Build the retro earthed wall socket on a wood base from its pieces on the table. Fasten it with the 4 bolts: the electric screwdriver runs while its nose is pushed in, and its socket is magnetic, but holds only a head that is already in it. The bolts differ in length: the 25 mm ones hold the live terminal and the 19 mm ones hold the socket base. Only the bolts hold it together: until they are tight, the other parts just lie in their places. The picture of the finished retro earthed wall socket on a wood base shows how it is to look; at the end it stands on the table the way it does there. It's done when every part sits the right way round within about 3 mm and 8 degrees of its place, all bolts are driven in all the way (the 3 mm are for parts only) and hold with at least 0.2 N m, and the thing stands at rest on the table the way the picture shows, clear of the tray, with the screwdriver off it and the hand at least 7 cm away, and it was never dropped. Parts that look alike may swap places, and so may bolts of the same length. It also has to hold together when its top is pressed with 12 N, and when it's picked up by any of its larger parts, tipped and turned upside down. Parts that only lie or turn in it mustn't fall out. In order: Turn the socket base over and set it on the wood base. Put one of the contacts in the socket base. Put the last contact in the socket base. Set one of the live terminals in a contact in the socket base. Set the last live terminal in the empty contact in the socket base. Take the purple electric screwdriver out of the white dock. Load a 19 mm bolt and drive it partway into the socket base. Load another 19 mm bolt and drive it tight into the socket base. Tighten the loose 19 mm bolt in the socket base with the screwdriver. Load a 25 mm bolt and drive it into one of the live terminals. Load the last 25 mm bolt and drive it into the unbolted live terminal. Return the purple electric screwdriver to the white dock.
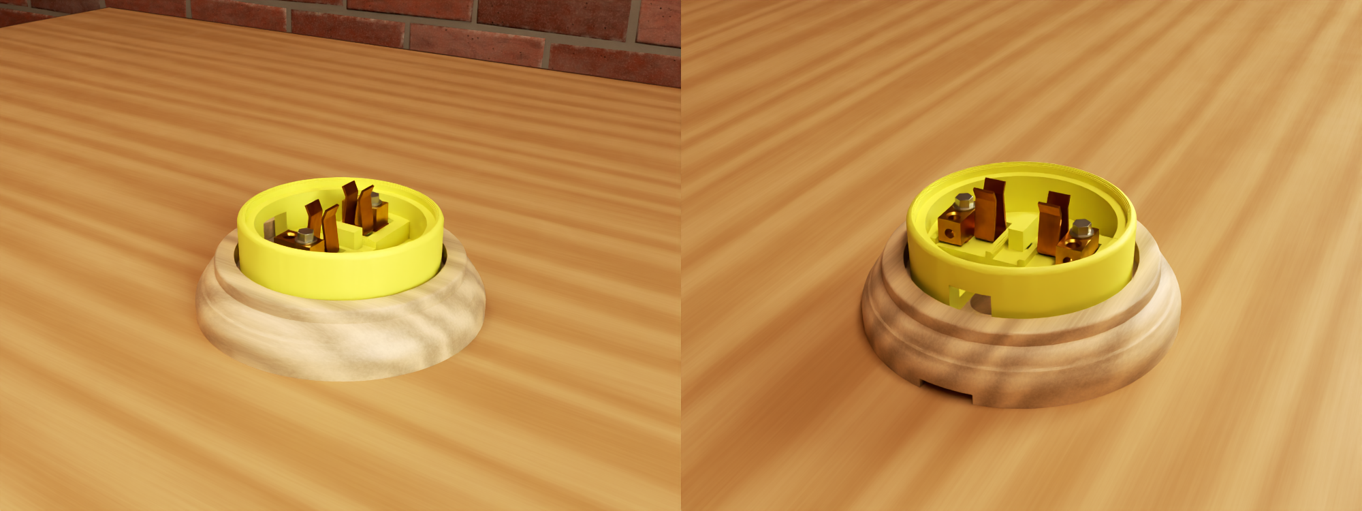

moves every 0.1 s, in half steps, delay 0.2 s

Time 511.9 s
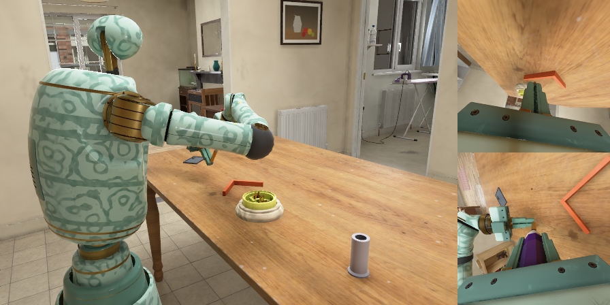C515 R487575564469577556555562444032e517549463 L479598580537569437586501551004e389550630

R500500500523446461500
R500500500533422442500
R498500500536414436500
R498498498536414434500
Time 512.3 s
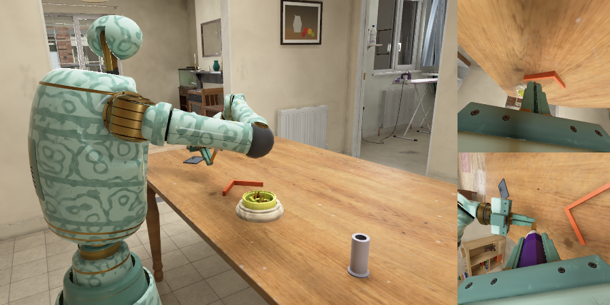C515 R487576564469577556582552475032e517548463 L479598580537569438586501551004e389550630

R498498498536416436500
R498500498527436452500
R500498498512468477500
R500496498494514509500
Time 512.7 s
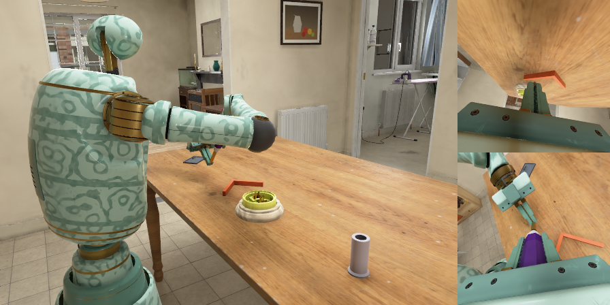C515 R487577564469576557593511535032e518544462 L479598580537569437586501551004e389550630

R500496500477554539500
R500498500467578558500
R502498500464588564500
R500498498464588564500
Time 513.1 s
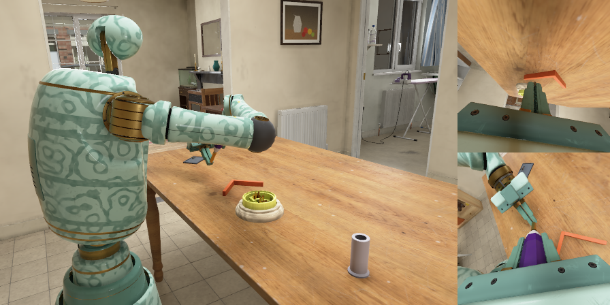C515 R487576564469577556594534504032e518545463 L479598580537569437586501551004e389550630

R500498498465586562500
R500498498474564546500
R500496498488532521500
R500496498497508505500
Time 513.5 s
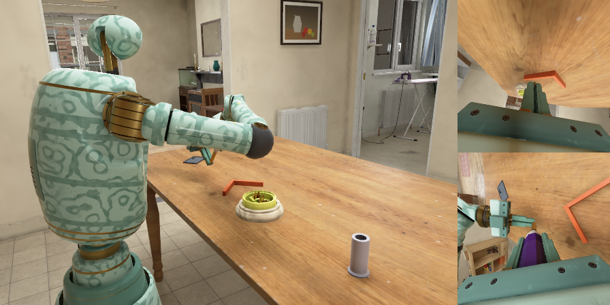C515 R487576564469577556558562447032e517550463 L479598580537569437586501551004e389550630

hold
hold
hold
hold
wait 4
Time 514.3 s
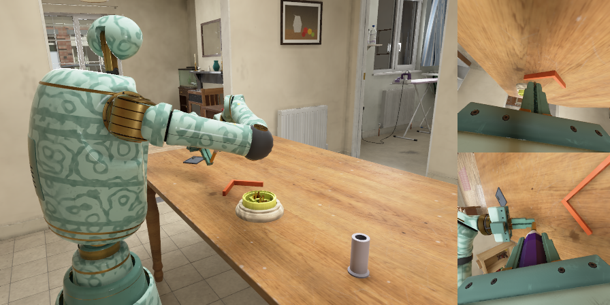C515 R487576564469577556555563444032e516550464 L479598580537569437586501551004e389550630

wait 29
L500498500500500500514
L500500500500500500509
hold
hold
hold
L495492503
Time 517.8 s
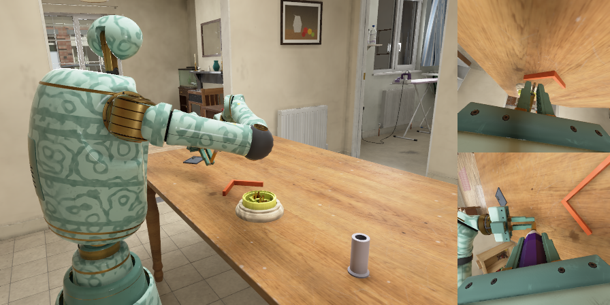C515 R487576564469577556555562444032e517550463 L479598580537569437586501551013e389550630

L488482513
R502492491 L482474534506502499500
R507484482498500498500 L478470562512508498500
R521480461491500496500 L474472583520514498500
R535480438484500493500 L472478593528520498503
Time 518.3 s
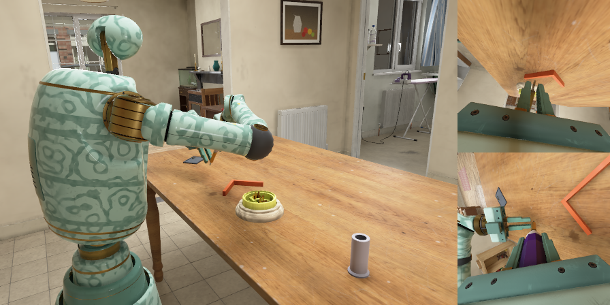C515 R488576563469577556555562444032e517549462 L476594585536570439586499550013e385547631

R549482419480500490500 L471488600532524498500
R554484412477500486500 L472496605532526498497
R553486410475500485500 L472504607533528500500
R549486409473500485500 L470506608533528502500
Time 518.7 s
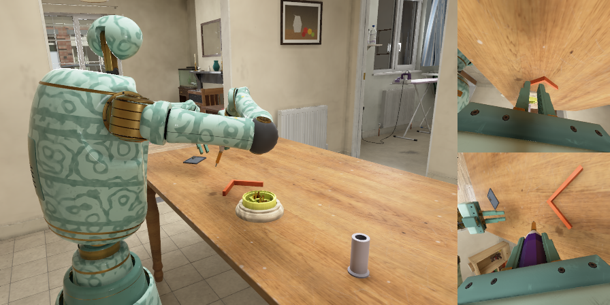C515 R496572550474585547558552438032e520540453 L470591605530580448593489536016e382542632

R548486405473500485500 L470508606533528502500
R550486402473500485500 L470508606531528502505
R552488402473500485500 L470512606531530504515
R552490404473500485500 L470514608532530506500
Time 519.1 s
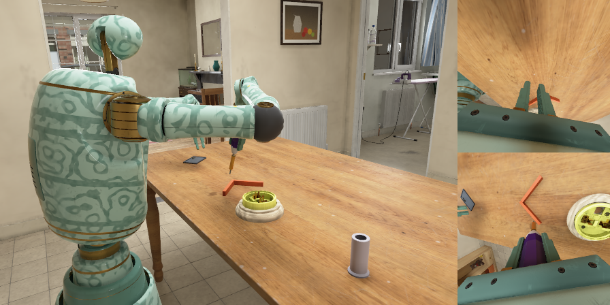C515 R505570534483593533562536430032e520532445 L465592624522589461597484517011e382540632

R552492404471500485500 L471516610530530506489
R552492404471500485500 L468518606530530506500
R546502415475500487500 L468524604528530509500
R534516436482500489500 L471528602528530509500
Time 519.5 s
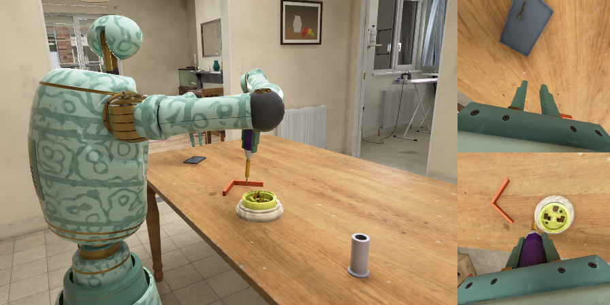C515 R518568512495599511565512425032e518522432 L458595649511597478599487490026e386540632

R521528461489500494500 L476536593524528509500
R509530484 L481544579522524508500
R503520495 L486546554515516505500
R500508498 L493540524
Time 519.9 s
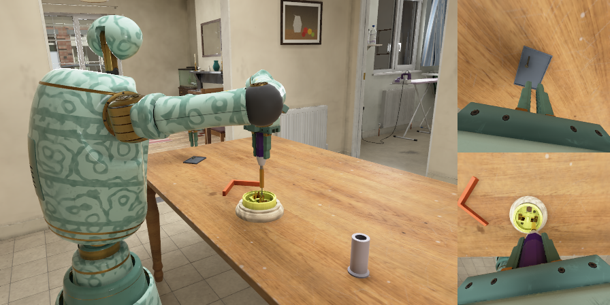C515 R524572500501600500566499424032e517522428 L452602668502600493595496469011e393543631

L497528505504502501500
hold
hold
hold
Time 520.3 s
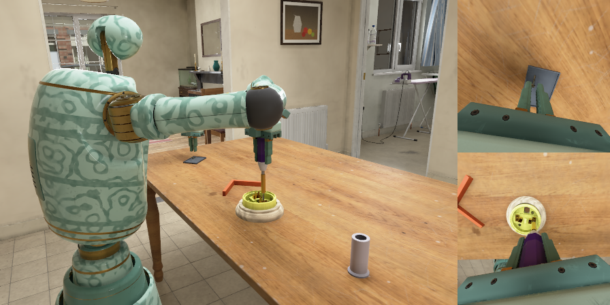C515 R524575500501600500566499424032e517523428 L451610673500600498593500464011e395546630

hold
hold
hold
hold
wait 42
